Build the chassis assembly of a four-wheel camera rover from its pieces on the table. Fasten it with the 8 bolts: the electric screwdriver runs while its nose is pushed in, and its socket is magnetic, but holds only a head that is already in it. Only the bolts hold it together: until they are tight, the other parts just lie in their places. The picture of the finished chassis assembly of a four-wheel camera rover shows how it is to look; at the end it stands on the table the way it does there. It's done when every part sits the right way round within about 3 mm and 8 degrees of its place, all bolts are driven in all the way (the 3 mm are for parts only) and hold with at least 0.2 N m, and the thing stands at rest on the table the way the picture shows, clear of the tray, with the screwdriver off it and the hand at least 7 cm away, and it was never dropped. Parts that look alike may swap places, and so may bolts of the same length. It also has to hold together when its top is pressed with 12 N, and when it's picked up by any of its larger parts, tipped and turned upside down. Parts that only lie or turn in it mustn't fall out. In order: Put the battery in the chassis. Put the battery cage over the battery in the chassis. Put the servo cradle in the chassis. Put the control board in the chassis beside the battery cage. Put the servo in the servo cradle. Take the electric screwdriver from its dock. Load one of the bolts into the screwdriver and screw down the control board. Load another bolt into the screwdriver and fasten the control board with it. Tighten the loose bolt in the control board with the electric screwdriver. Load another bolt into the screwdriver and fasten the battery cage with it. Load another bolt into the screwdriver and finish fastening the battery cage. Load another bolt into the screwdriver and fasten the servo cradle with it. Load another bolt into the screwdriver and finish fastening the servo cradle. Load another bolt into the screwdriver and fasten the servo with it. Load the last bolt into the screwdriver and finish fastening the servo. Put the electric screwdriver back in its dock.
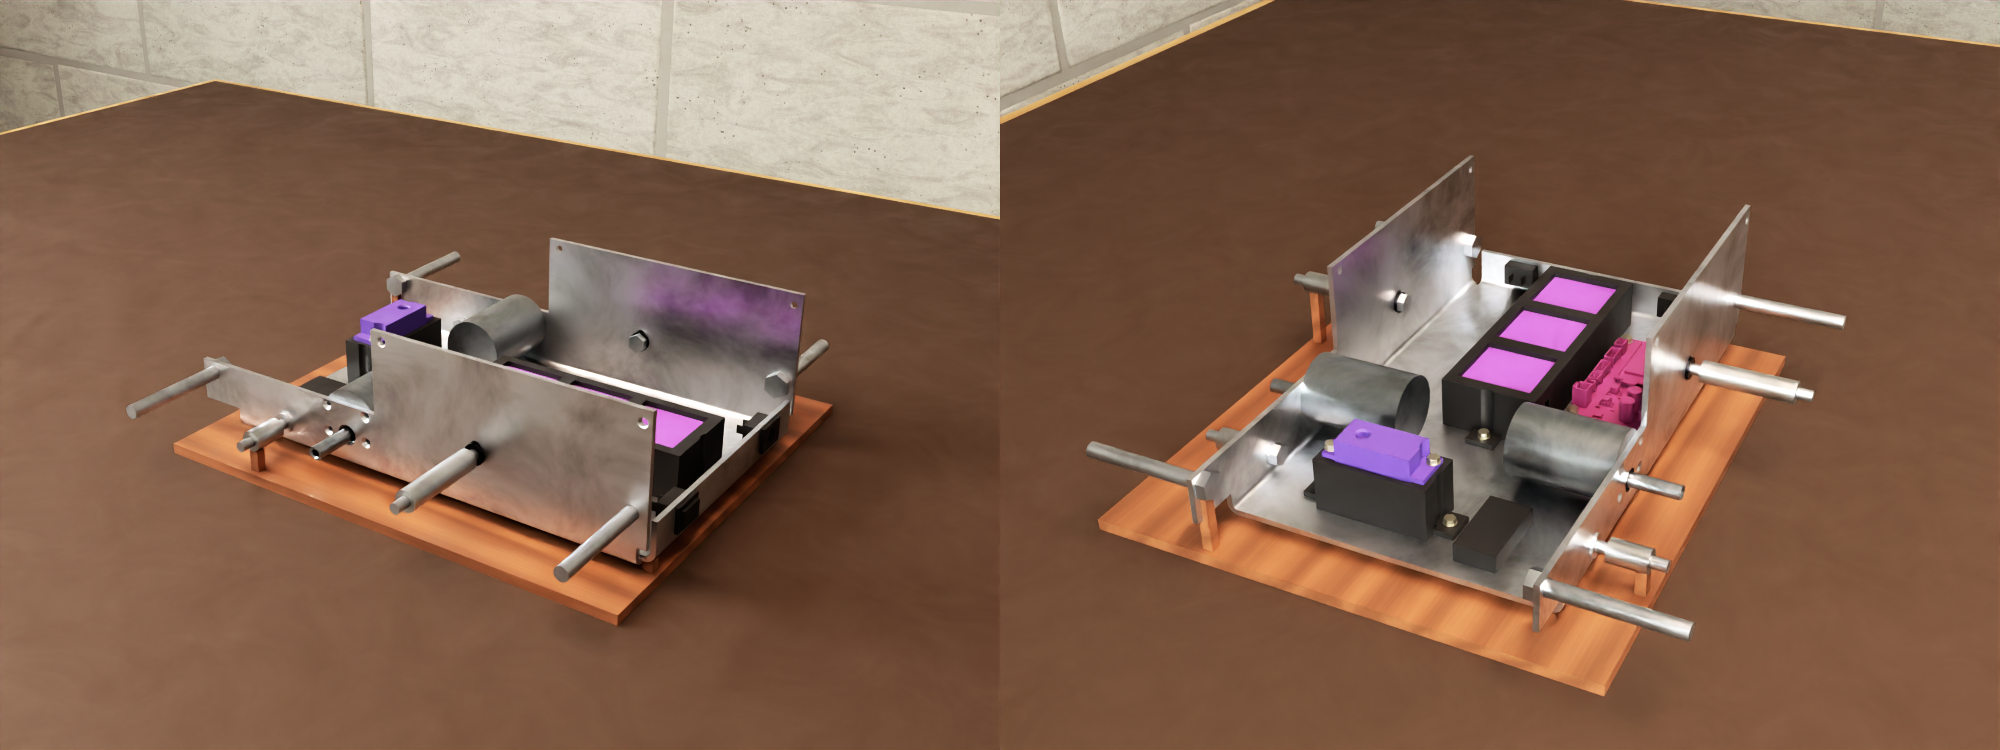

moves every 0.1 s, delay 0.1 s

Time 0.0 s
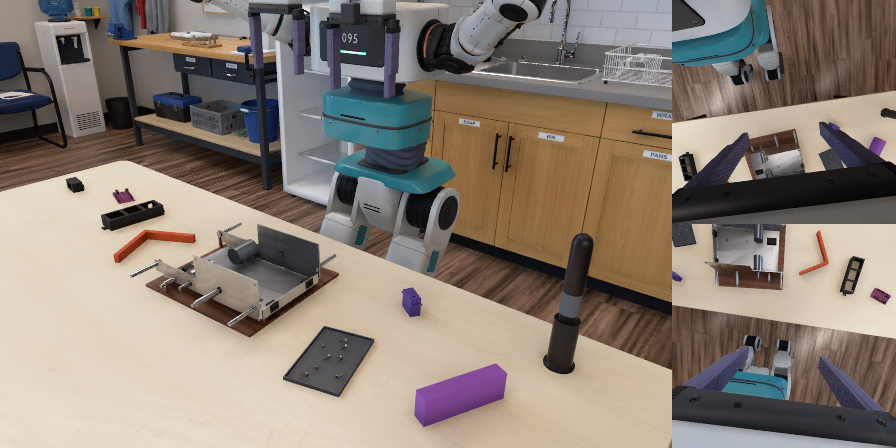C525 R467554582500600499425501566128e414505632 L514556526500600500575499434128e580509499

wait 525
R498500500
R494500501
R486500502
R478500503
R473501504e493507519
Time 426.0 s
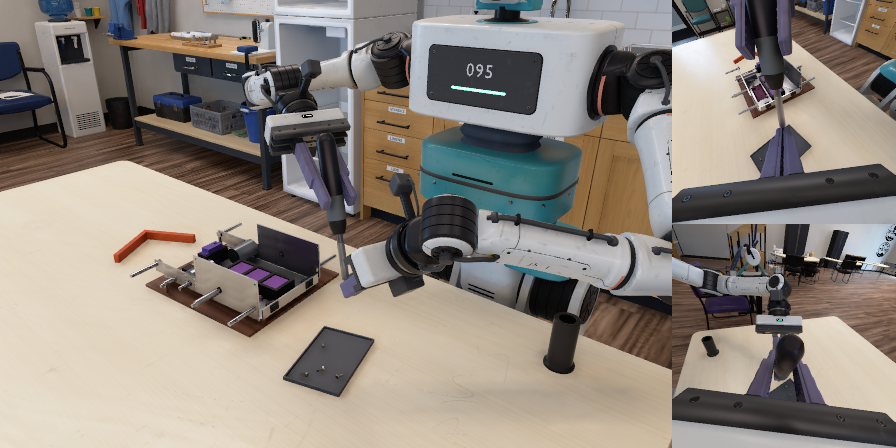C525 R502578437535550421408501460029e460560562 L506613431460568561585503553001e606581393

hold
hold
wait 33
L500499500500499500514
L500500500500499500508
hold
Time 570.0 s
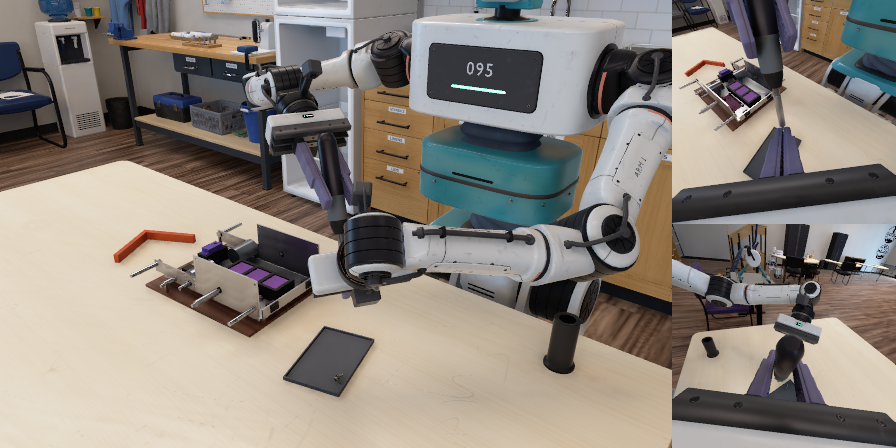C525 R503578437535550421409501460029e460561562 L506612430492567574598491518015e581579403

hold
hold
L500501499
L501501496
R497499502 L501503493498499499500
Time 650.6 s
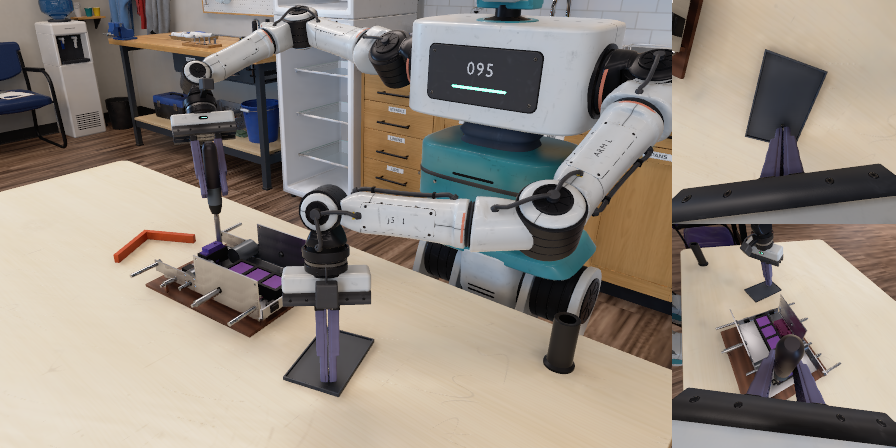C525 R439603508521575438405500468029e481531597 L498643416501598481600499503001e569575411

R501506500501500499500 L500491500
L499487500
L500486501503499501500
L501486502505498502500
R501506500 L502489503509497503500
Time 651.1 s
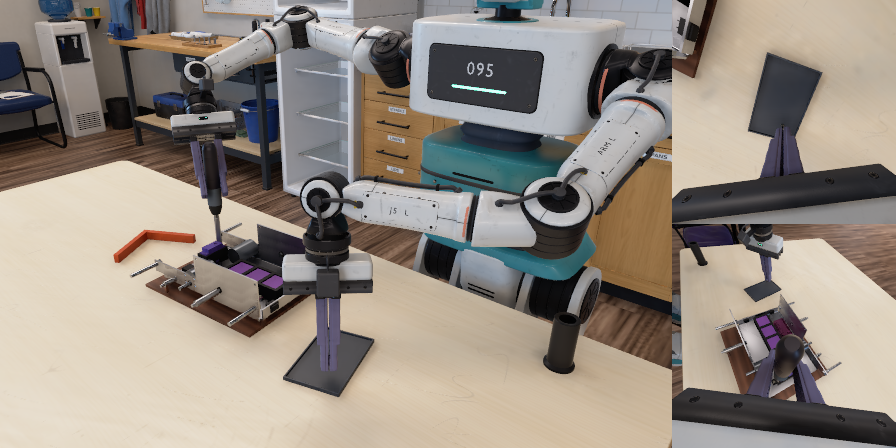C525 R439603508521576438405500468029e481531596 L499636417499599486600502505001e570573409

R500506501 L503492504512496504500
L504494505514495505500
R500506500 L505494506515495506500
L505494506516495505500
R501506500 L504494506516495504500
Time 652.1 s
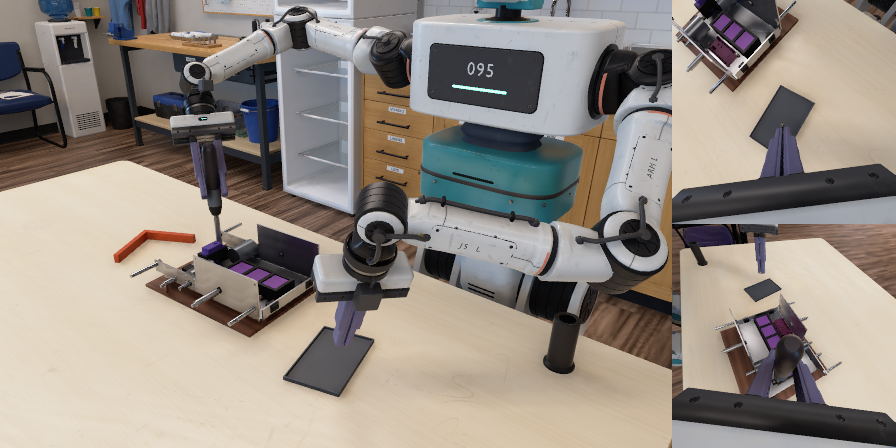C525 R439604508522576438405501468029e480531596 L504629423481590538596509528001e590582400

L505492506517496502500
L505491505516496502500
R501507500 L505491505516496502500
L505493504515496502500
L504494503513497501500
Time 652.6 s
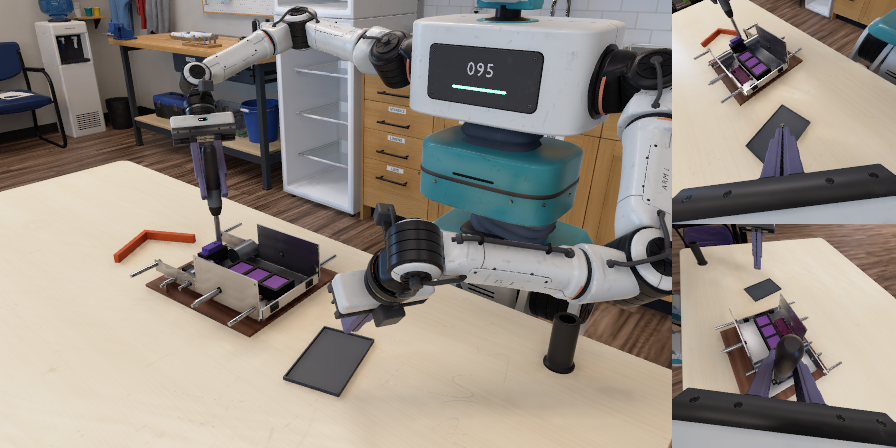C525 R439604508522576438405501468029e480531596 L507625426472573563592502538001e597587400

L503496504510498500500
L502497503506499500500
L501499501503499500500
hold
hold
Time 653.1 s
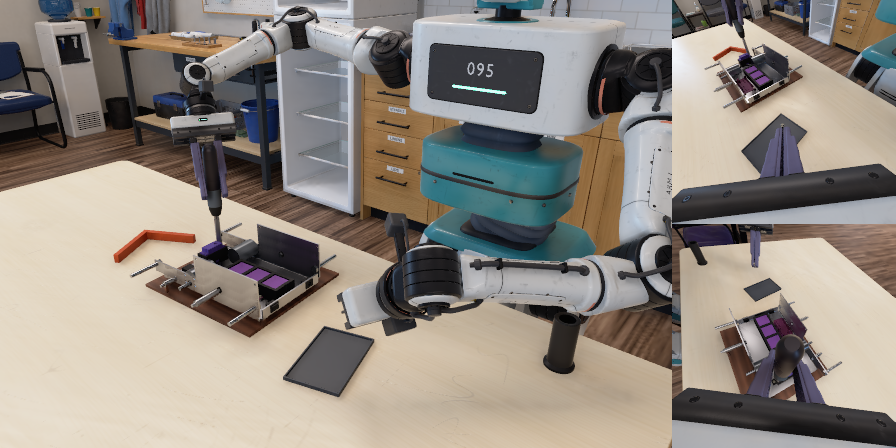C525 R439604508522576438405501468029e480531596 L508623427471567568592499540001e598589401

L499500500
R501506500
hold
hold
hold
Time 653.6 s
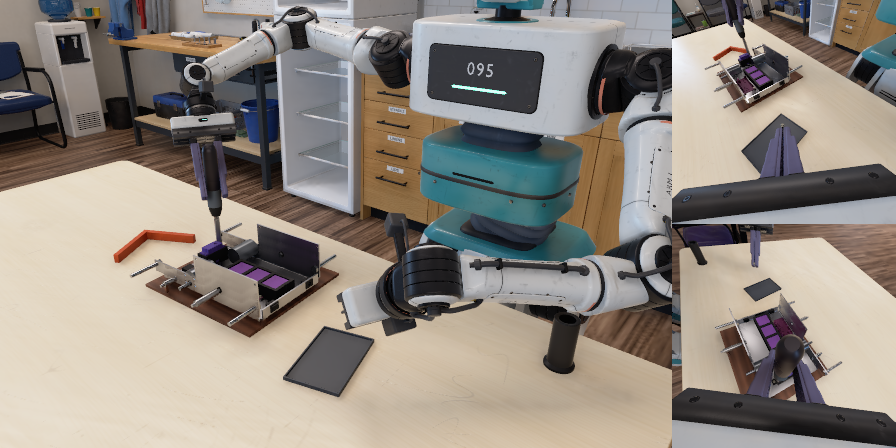C525 R439604508522576438405501467029e480531596 L508623427471567568592499540001e598589401

hold
hold
hold
hold
hold
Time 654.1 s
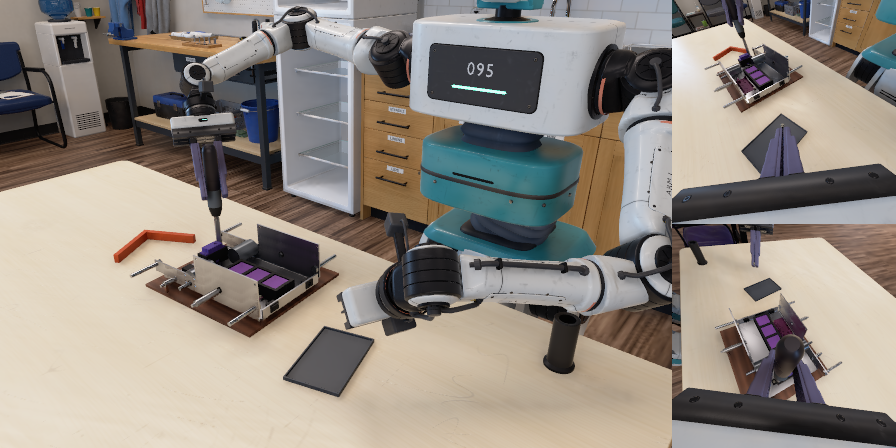C525 R439604508522576438405501468029e480531596 L508623427471567568592499540001e598589401

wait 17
R501505500
R501503500
R501499501
R501493501
R501489500
R501485500
R501486500
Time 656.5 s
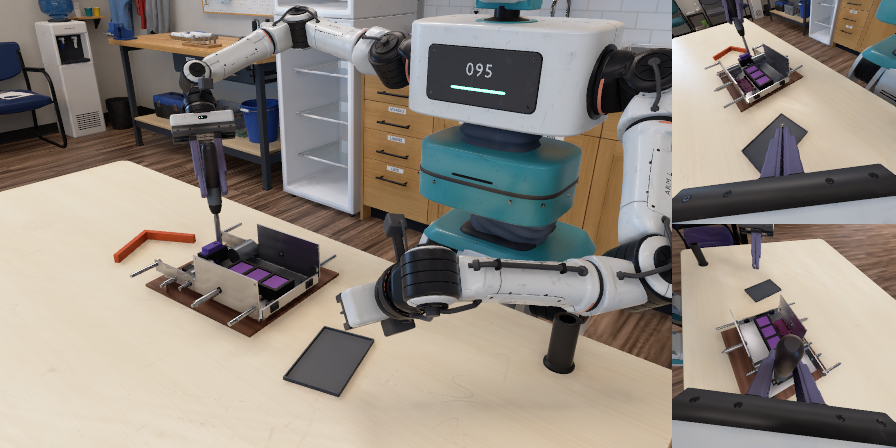C525 R439600508522576439405501468029e481530597 L508623427471567568592499540001e598589401

R501492500
R500497500
hold
hold
hold
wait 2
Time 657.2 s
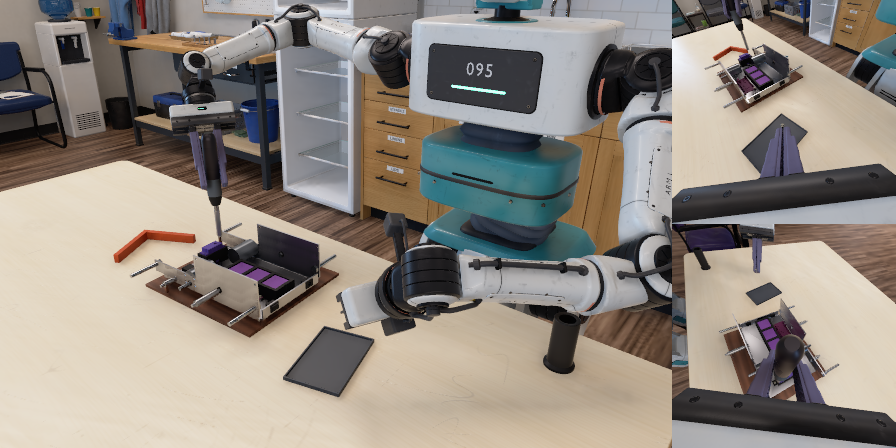C525 R439598508522576439405501468029e482530597 L508623427471567568592499540001e598589401

hold
hold
hold
hold
hold
hold
hold
hold
hold
R500499500
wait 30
R501495500 L500500501501502499500
R501489499 L499499502502505497500
R504481494499499500500 L499496503504508494500
R509476488499498499500 L499494504506511491500
R517474480498496498500 L499492505506512491500
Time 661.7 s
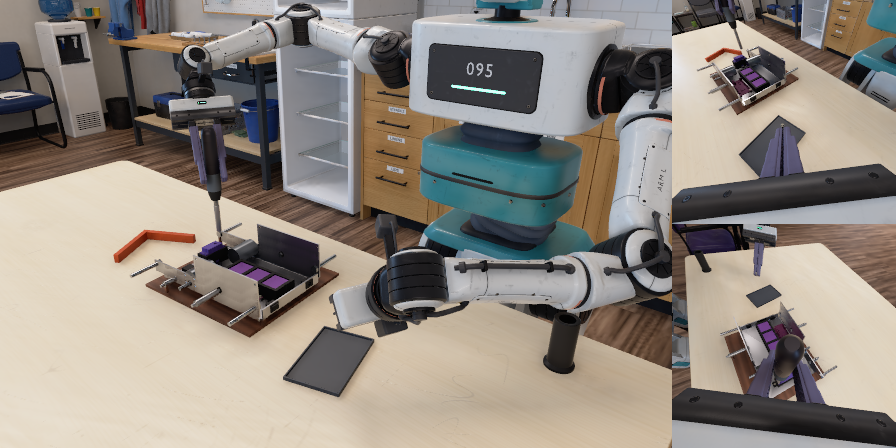C525 R441592506523575438406501467029e482530597 L508622428482565574595491531001e588584402

R525476473497495498500 L499490505504511492500
R530481466496494498500 L499489504502507495500
R533486462495493497500 L499489503501503498500
R535491460495493496500 L499492502
R535493459495493497500 L498495501
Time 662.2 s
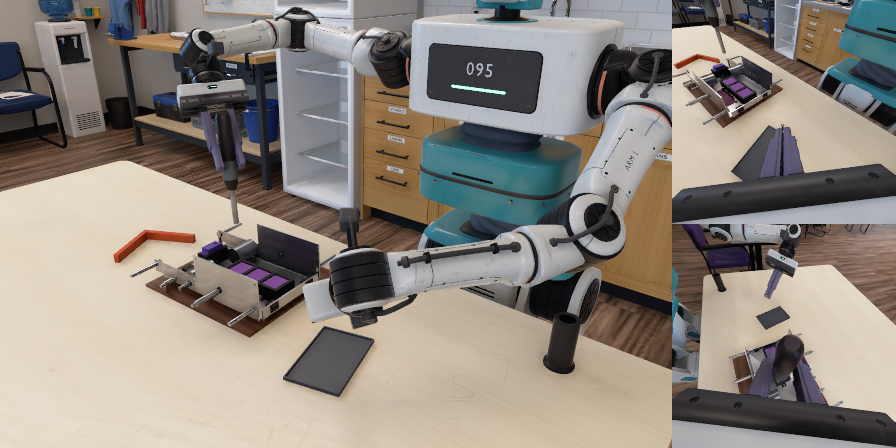C525 R456582489533570437410503457029e477535593 L507617430499561579597480517001e577576405

R535495459495493497500 L499497500
R536497460495493497500
R535497460495493497500
R534496460494493497500
R534496460494493497500
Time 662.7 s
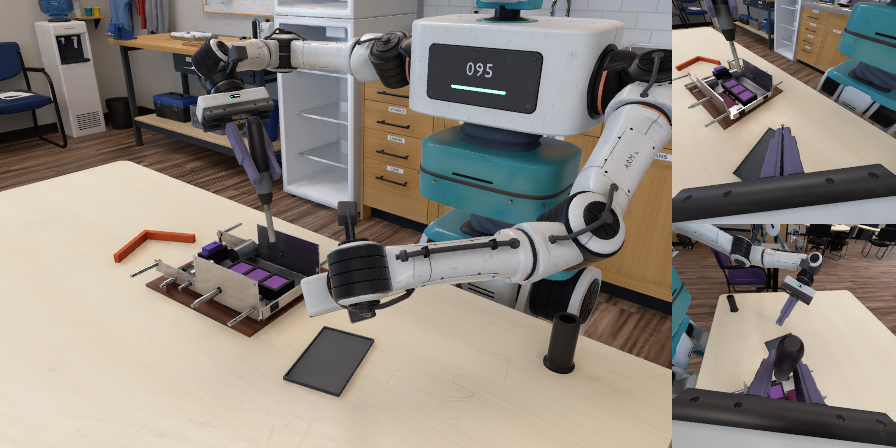C525 R475581467545563436417504445029e466548580 L507616430499561579597480517001e576576405

R534497460495494497500
R535497460495494496500
R535496460494494496500
R531495464494494497500e492517464
R526496470495495498500
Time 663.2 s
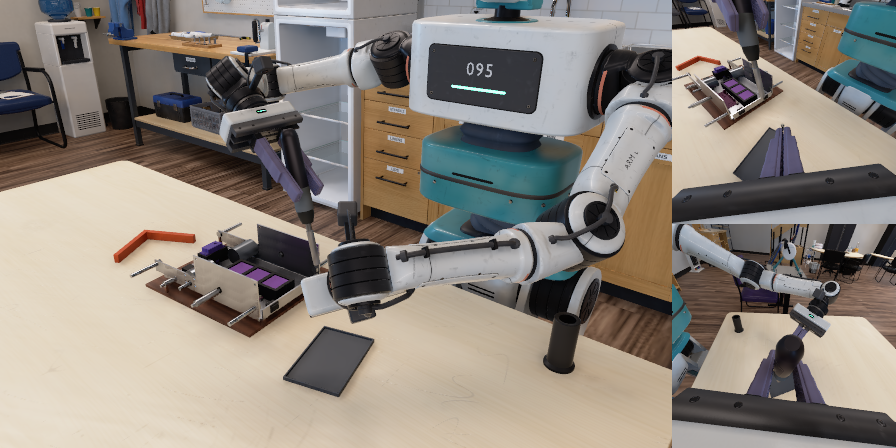C525 R496579443558552437425502434029e459561560 L507616430499561579597480517001e576576405

R519497478496497499500
R512498485498498499500
R505498492499499499500
hold
hold
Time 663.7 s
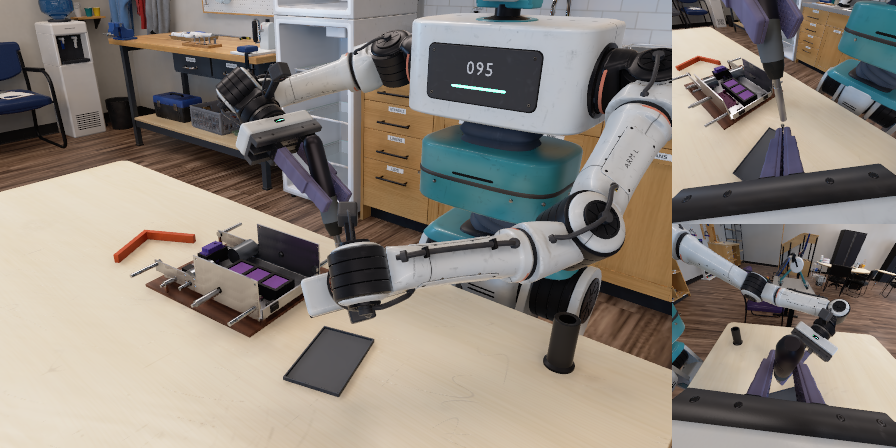C525 R502578436561549438428501431029e459564551 L507616430499561579597480517001e576576405

R500500501
hold
hold
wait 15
L500499500
L500498500
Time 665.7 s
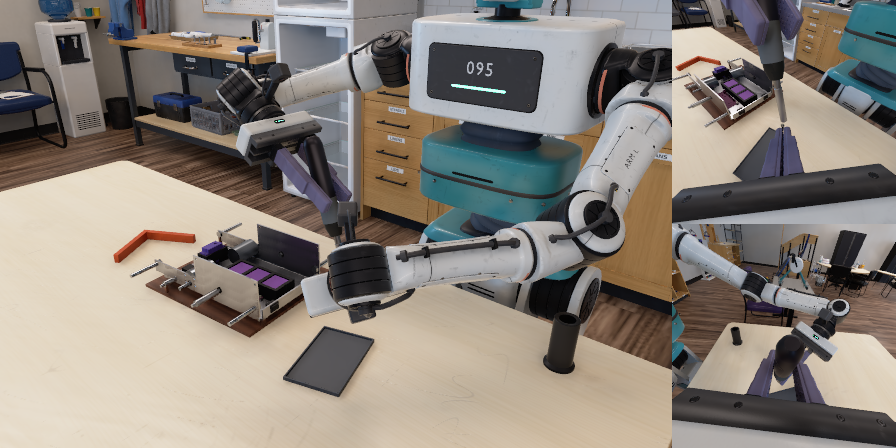C525 R502578436561549437428501431029e459564552 L507615430499561579597480517001e576575405

L501496500
L501496500
L501497501
L500496501
L500496501
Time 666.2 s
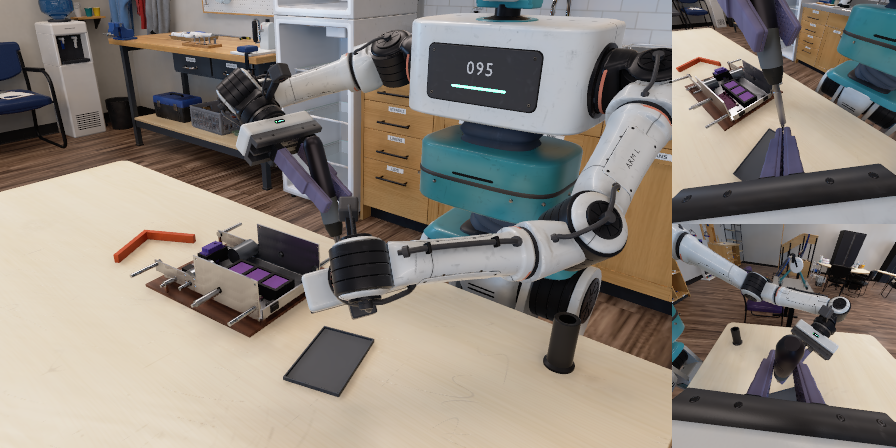C525 R502578436561549437428501431029e459564552 L507614430499561579597480517001e577575404

L500497502
L500497502
L499497501
hold
hold
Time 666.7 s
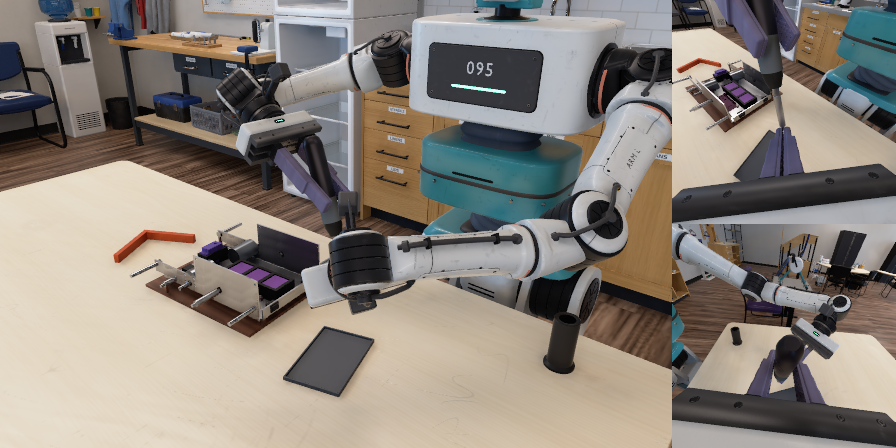C525 R501578436561549437428501431029e459564552 L507613431499561579597480517001e577575404

L500499500
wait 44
L500500500500500500514
L500500500500500500508
hold
hold
hold
L501501497
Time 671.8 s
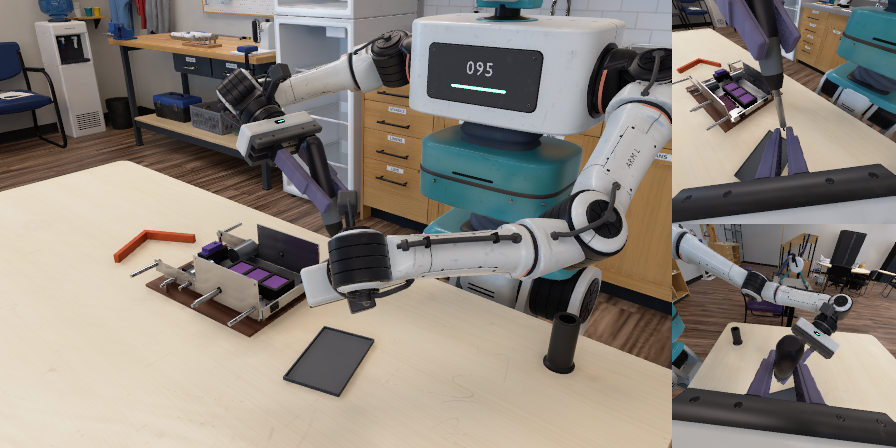C525 R502578436561549437428501431029e459564552 L507612431499561579597480517009e577575404

R498498502 L502502494
R494499506500501501500 L502502491
R487500512502501501500 L502502491
R478500520503502502500 L502501493
R470501527504503503500 L501501496
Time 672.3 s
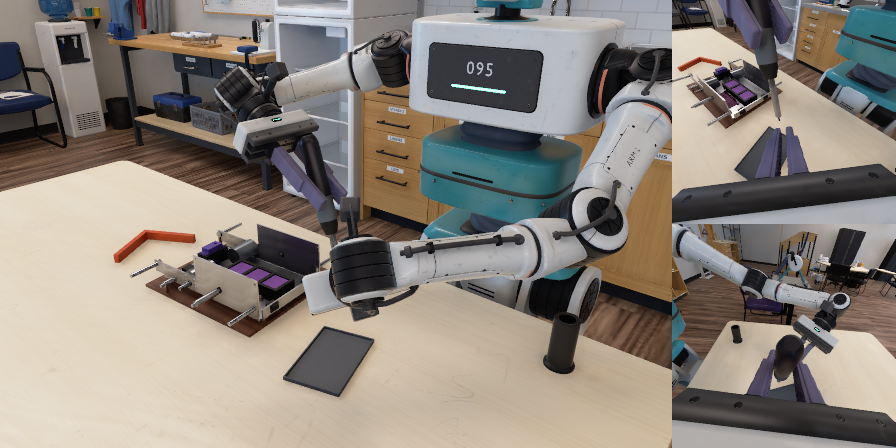C525 R496578441559551437426501432029e459562557 L508613427499561579597480517009e576574404

R466502533504504503500
R463502535505504503500 L500500500
R461502535505504503500
R460502535505504504500
R460502535505504504500
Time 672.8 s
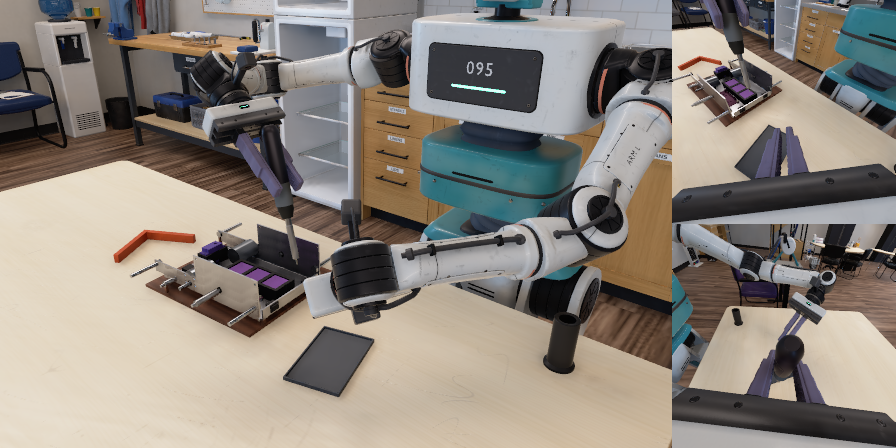C525 R475580460550560438421502438029e463554573 L508614426499561579597480517009e576574403

R460502535505504504500
R460501536505504503500
R459500536505504503500
R459500536505504504500
R461503536505504504500
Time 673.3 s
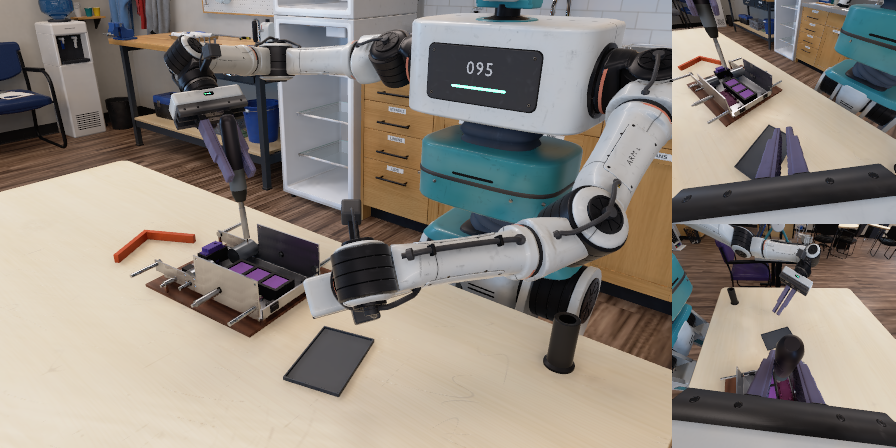C525 R453580479541569440417502445029e467546582 L508614426499561579597480517009e576574403

R463506534505505504500
R467509531504504503500
R472512526504503503500
R479517519503503502500
R486521512502502502500
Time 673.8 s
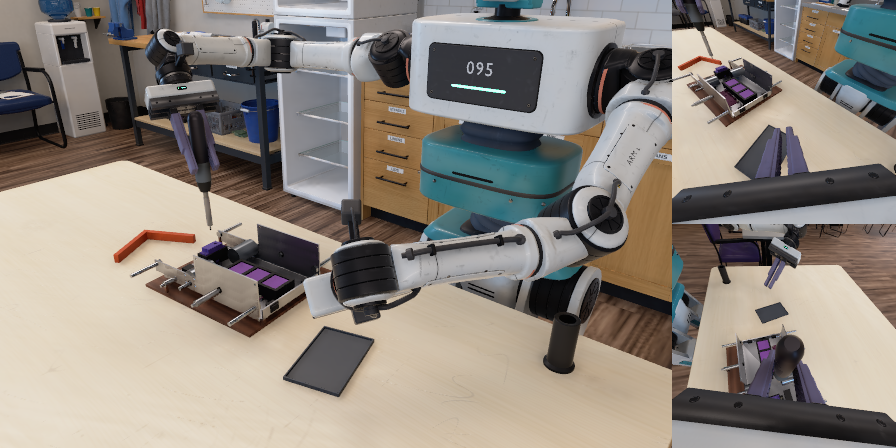C525 R438585494534574442413501450029e469544585 L508614426499561579597480517009e576574403

R492522507
R496522504501501501500
R499518502
R500512501
R500505500
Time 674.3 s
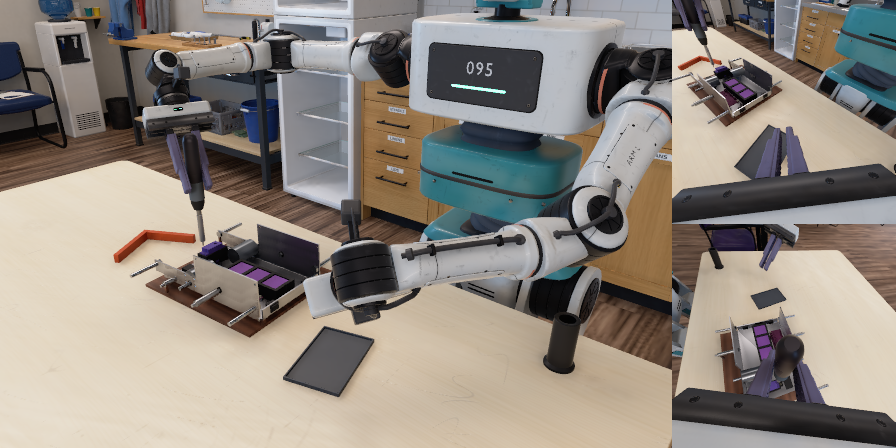C525 R435597497532576443412501452029e470544586 L508614426499561579597480517009e576574403

R500502500
hold
hold
hold
hold
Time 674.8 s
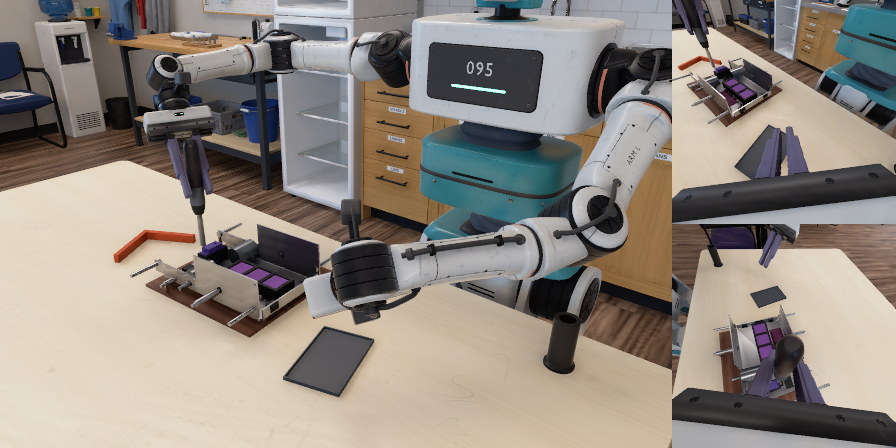C525 R434598497532576443412501452029e470544586 L508614426499561579597480517009e576574403

hold
hold
hold
hold
hold
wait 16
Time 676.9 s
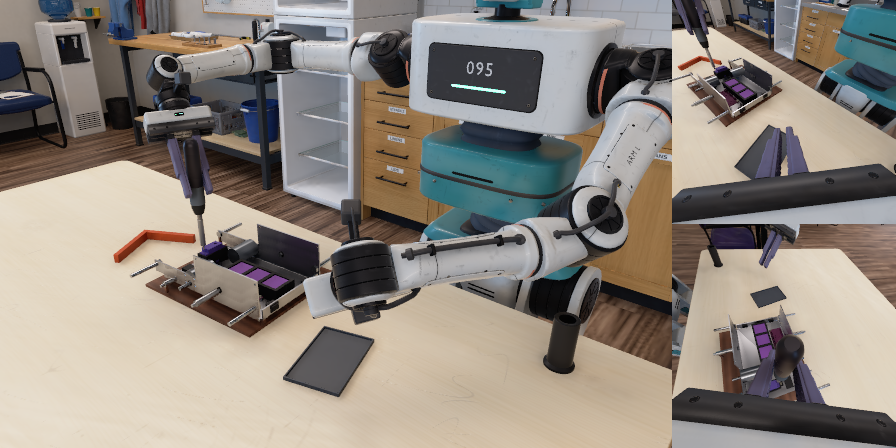C525 R434598497532576443412501452029e470544586 L508614426499561579597480517009e576574403

hold
hold
hold
hold
hold
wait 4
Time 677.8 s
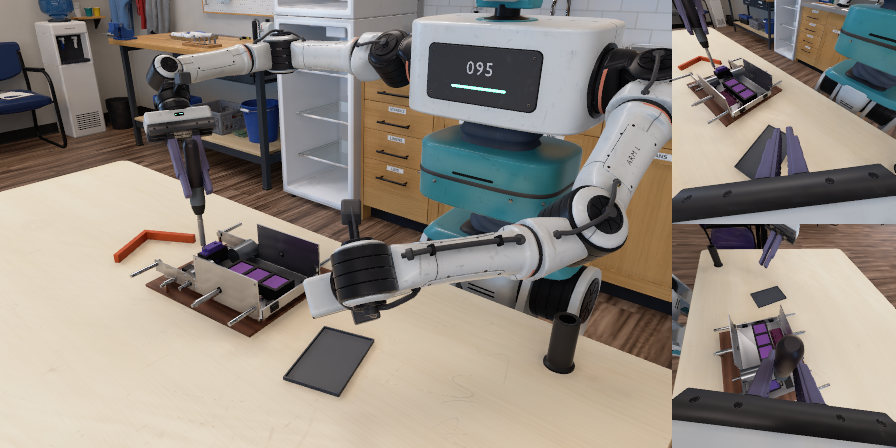C525 R434598497532576443412501452029e470544586 L508614426499561579597480517009e576574403

hold
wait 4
R501500501
R501501501
R501503501
R500504501
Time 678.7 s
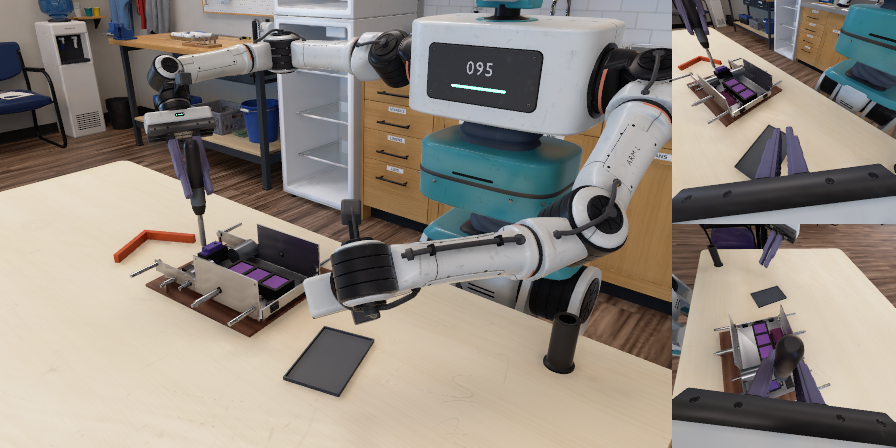C525 R435598497532576443412501452029e470544586 L508614426499561579597480517009e576574403

R500504501
R500502501
R500501501
R500501501
R500502500
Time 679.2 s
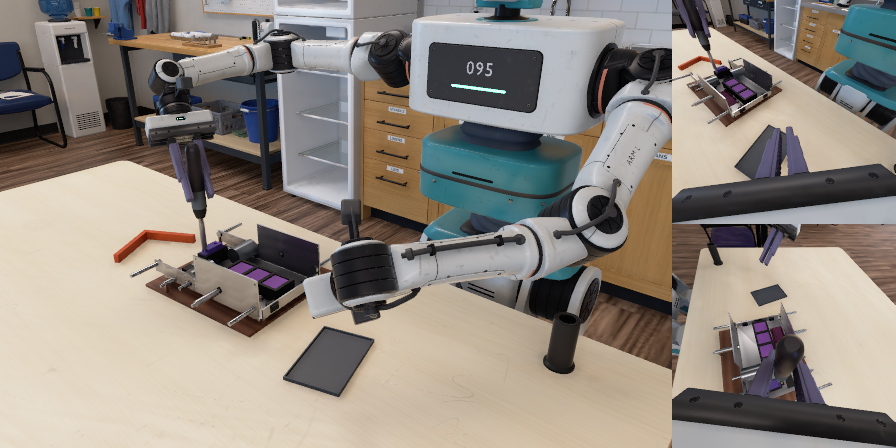C525 R435600497532576443412501452029e470544586 L508614426499561579597480517009e576574403

R500502500
hold
hold
hold
hold
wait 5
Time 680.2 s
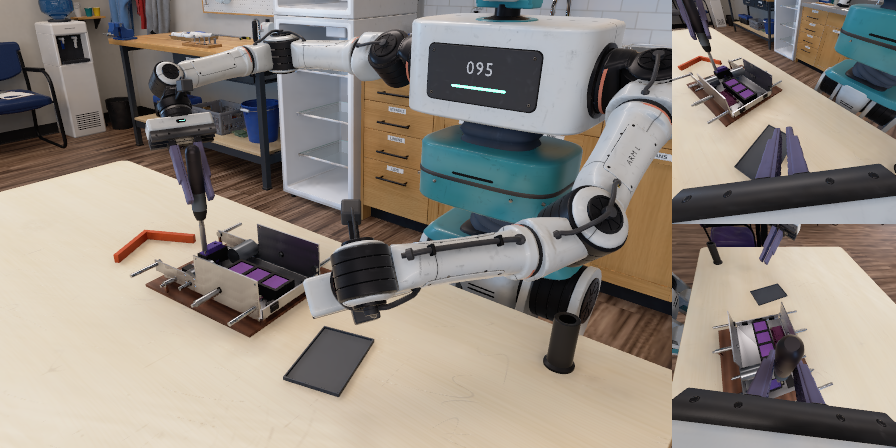C525 R435601497532576443412501452029e470544586 L508614426499561579597480517009e576574403

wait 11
R500500501
R500502501
R501502501
R501501500
hold
hold
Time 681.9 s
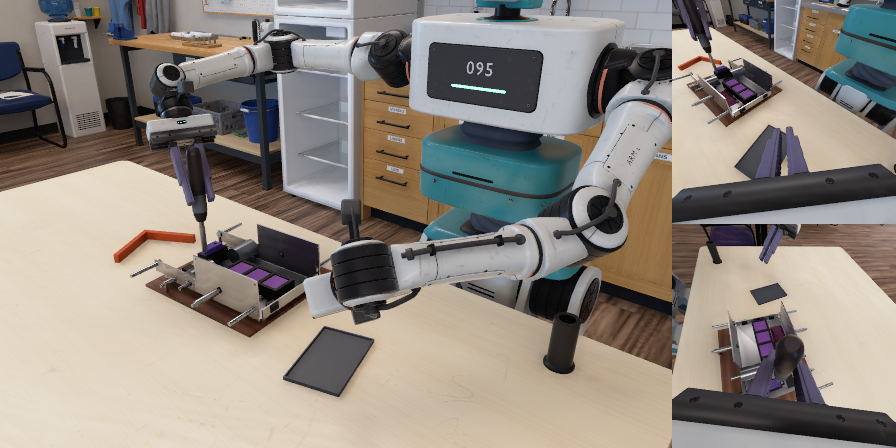C525 R435602497532576443412500452029e470543586 L508614426499561579597480517009e576574403

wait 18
R500502500
R500503500
R500505500
R500507500
R500507500
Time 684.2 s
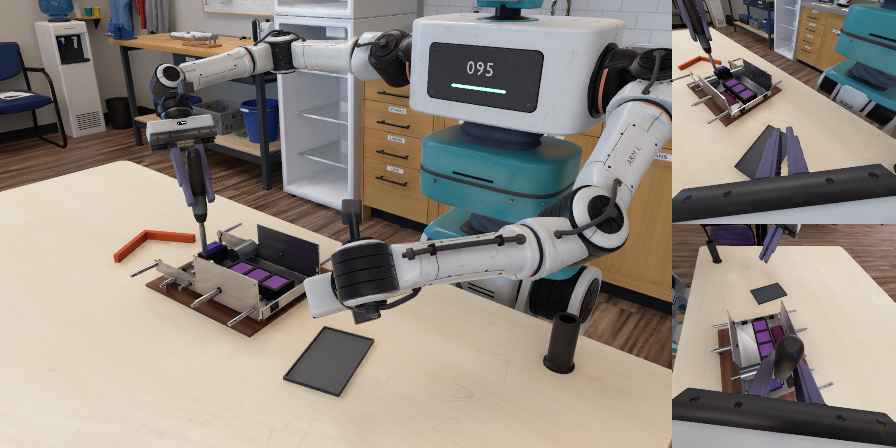C525 R435603497532576443412500452029e470544586 L508614426499561579597480517009e576574403

R500507500
R500507500
hold
hold
hold
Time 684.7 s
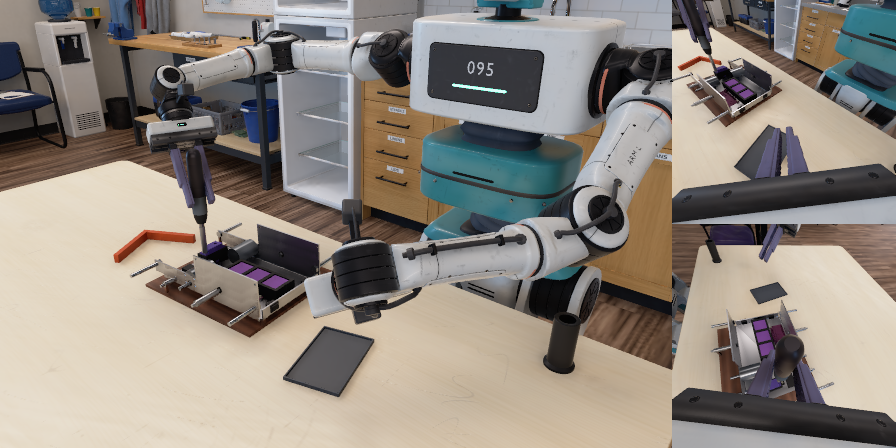C525 R435603497532576443412501452029e470544586 L508614426499561579597480517009e576574403

hold
R500507500
hold
hold
hold
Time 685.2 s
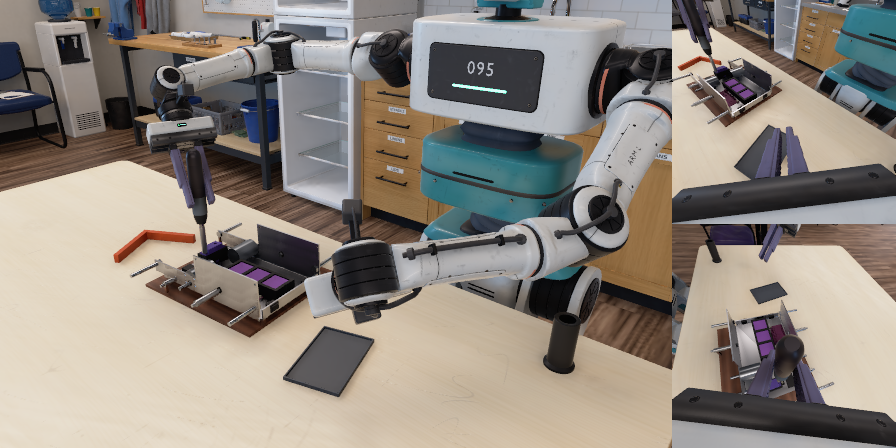C525 R435603497532576443412501452029e470544586 L508614426499561579597480517009e576574403

hold
hold
R500507500
hold
hold
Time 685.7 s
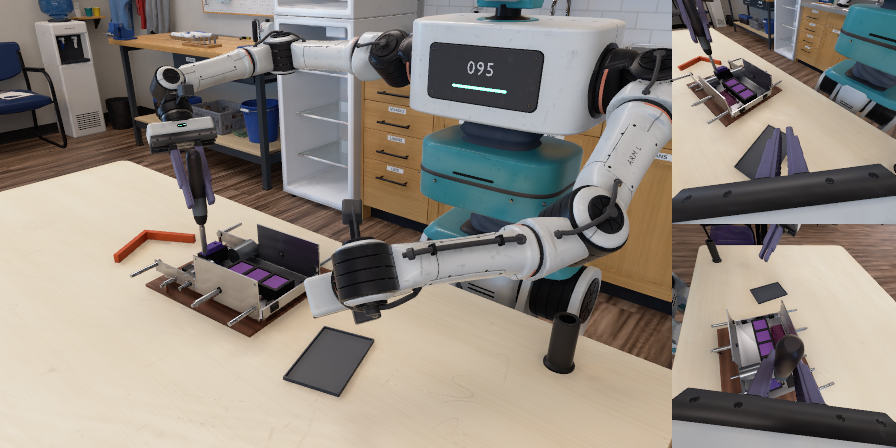C525 R435604497532576443412501452029e470544586 L508613426499561579597480517009e576574403

hold
R501507500
hold
hold
hold
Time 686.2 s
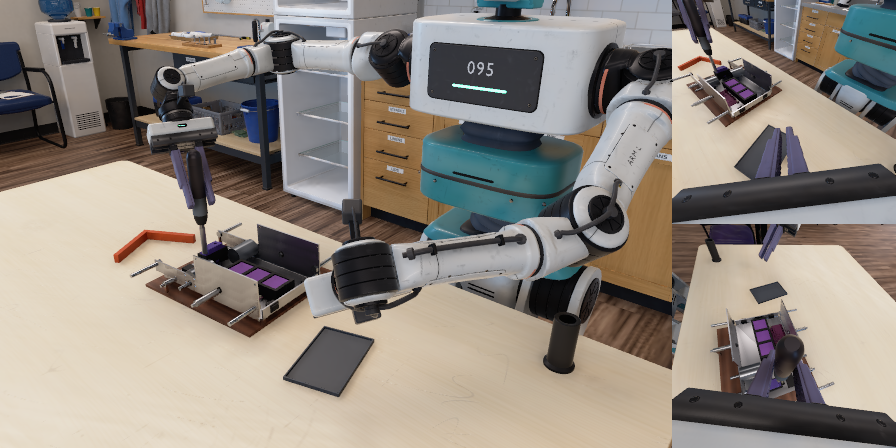C525 R435604497531576443412500452029e470544586 L508613426499561579597480517009e576574403

R501507500
hold
R501508500
hold
hold
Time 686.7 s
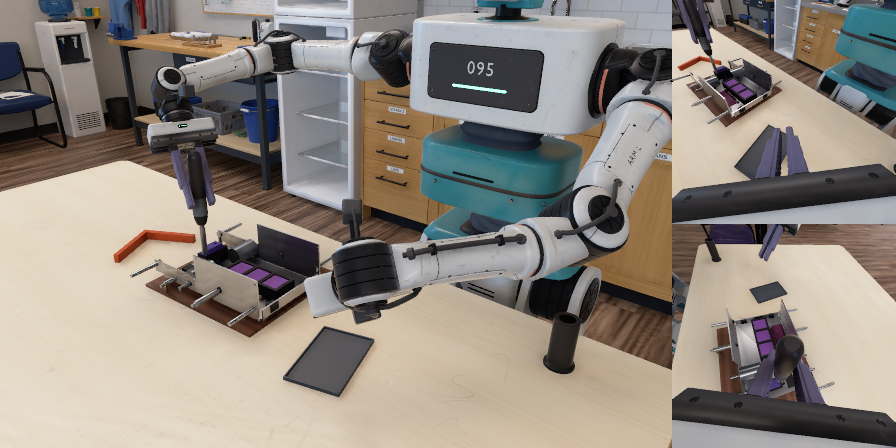C525 R435604497531576443412500452029e470544586 L508613426499561579597480517009e576574403

hold
hold
hold
hold
hold
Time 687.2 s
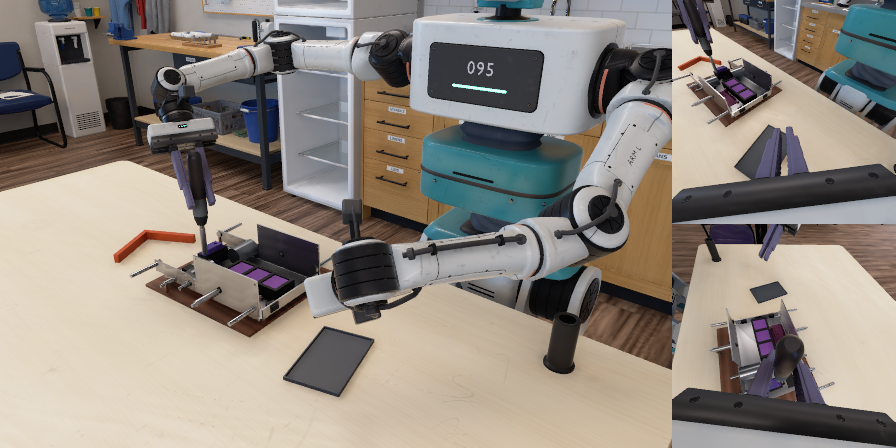C525 R435604497532576443413500451029e470544586 L508613426499561579597480517009e576574403

hold
hold
hold
hold
hold
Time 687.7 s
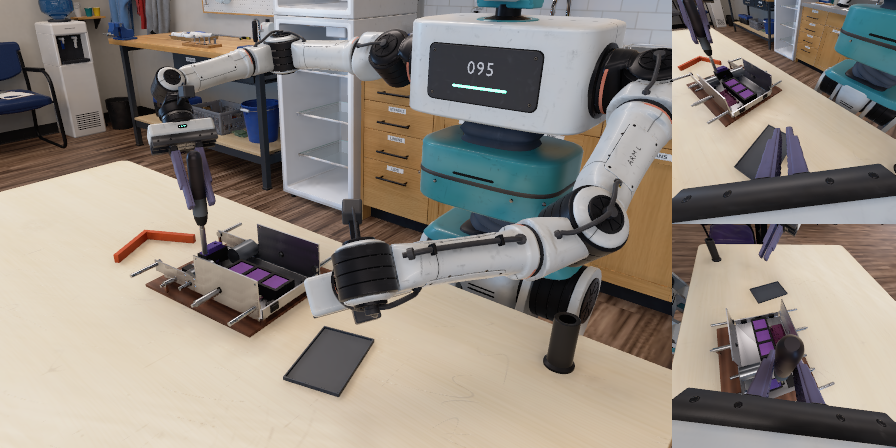C525 R435604497531576443412500452029e470544586 L508613426499561579597480517009e576574403

hold
hold
hold
hold
hold
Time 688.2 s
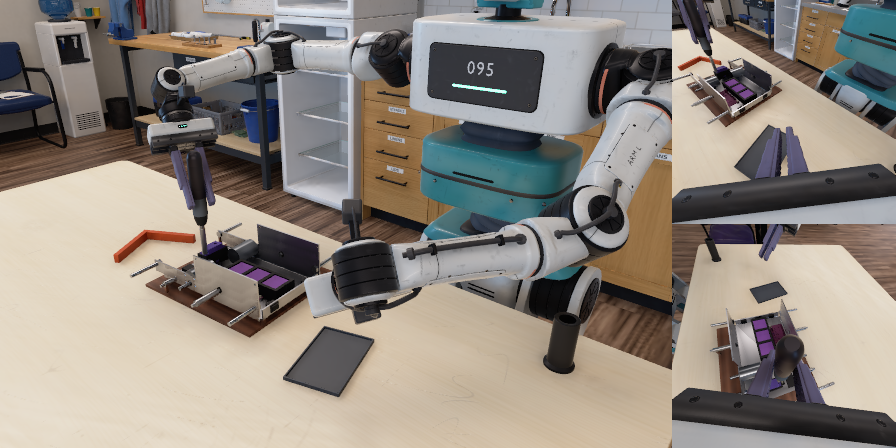C525 R435604497531576443412500452029e470544586 L508613426499561579597480517009e576574403

hold
hold
hold
hold
hold
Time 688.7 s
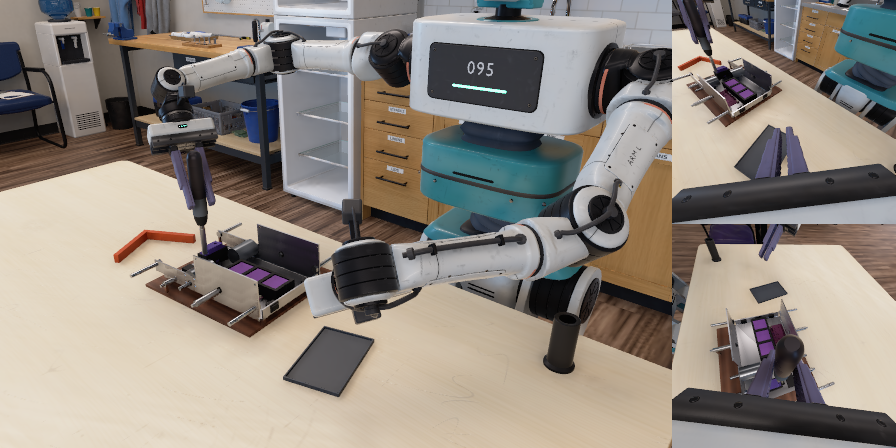C525 R435604497531576443412500452029e470544586 L508613426499561579597480517009e576574403

hold
hold
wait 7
R501504500
R501501501
R500495501
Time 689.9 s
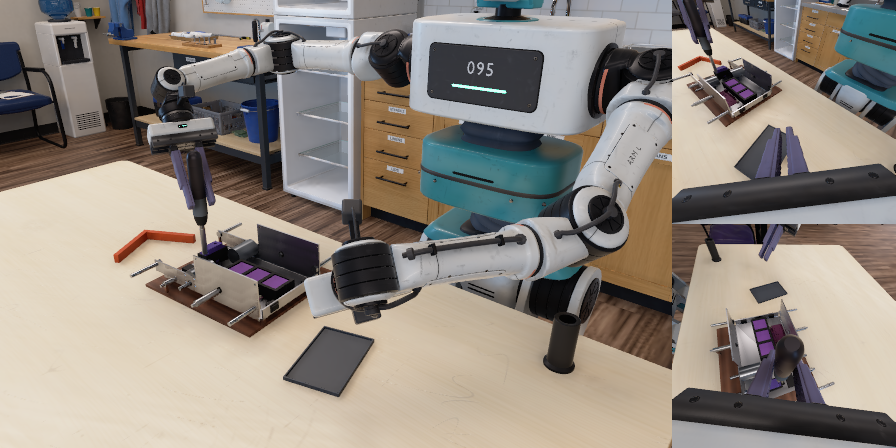C525 R435603497531576443412500452029e470544586 L508614426499561579597480517009e576574403

R500490501
R500486501
R500483501
R500490500
hold
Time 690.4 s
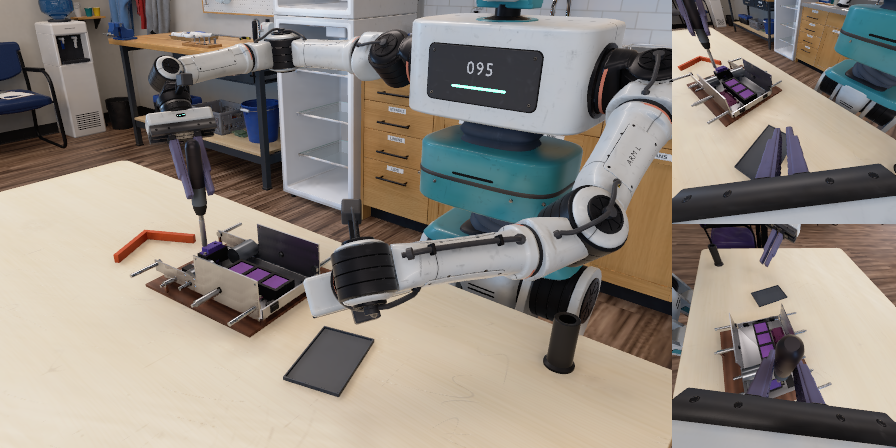C525 R435598498532576443412501452029e470543586 L508613426499561579597480517009e576574403

hold
hold
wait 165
R500496500 L503500498
R501491500 L508500494498500500500
R503484498 L516501488496500500500e518503487
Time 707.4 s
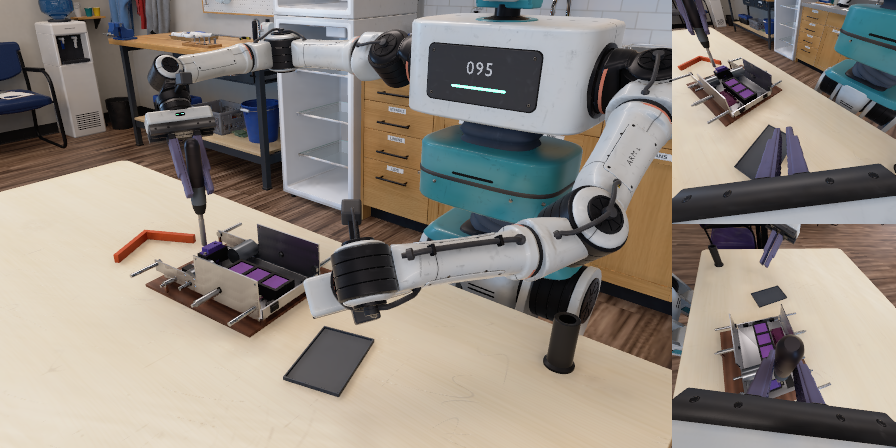C525 R435597497532576443412501452029e470543586 L509614425499562578597480517009e578574403

R507477494500499500500 L527501482494500500500e530500479
R514472488500498500500 L535501476492500499500e540495474
R521470481500497500500 L541502471490500499500
R528472475500496500500e494503492 L544503469489500500500e546492478
R532474471500496500500 L546503468488500500500e547486480
